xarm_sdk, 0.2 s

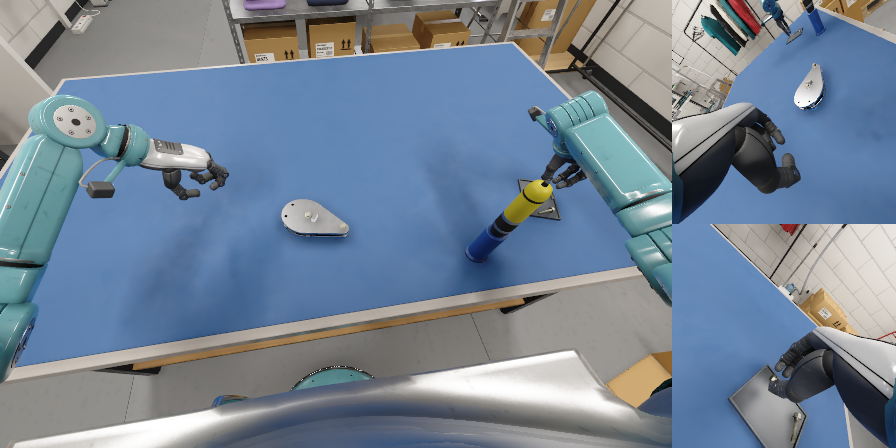R 513 -592 795, 0 0 -100, -7 -100 0, 15, tips 15 31 124, 21 62 125, 4 62 125. L 536 203 863, 0 0 -100, -35 93 0, 9, tips 17 -30 107, 18 -64 108, 7 -44 74. Base. Head -8 58. Camera 157 -10 1296, 52 -7 -85, -14 -99 0
right.set_servo_cartesian([513.2, -591.7, 795.5, 180.0, 0.0, -4.1])
right.set_gripper_position(137)
right.move_thumb(15.1, 31.5, 124.5)
right.move_index(20.7, 61.7, 125.3)
right.move_middle(4.1, 62.2, 125.0)
left.set_servo_cartesian([536.2, 202.9, 862.7, -179.9, -0.1, -159.2])
left.set_gripper_position(82)
left.move_thumb(17.1, -29.6, 106.8)
left.move_index(17.6, -64.0, 107.7)
left.move_middle(6.6, -43.7, 74.4)
base.move(0.0, 0.0, 0.0)
head.move(-8.1, 58.1)

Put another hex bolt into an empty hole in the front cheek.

right.set_servo_cartesian([513.2, -591.7, 786.5, 179.9, -0.1, -4.1])
right.set_gripper_position(143)
right.move_thumb(15.4, 30.8, 124.5)
right.move_index(20.7, 61.9, 125.3)
right.move_middle(4.1, 62.6, 125.1)
left.set_servo_cartesian([536.1, 202.9, 862.8, -179.9, -0.1, -159.2])
left.set_gripper_position(81)
left.move_thumb(17.1, -30.0, 105.9)
left.move_index(17.4, -64.1, 108.1)
left.move_middle(6.6, -43.7, 73.7)
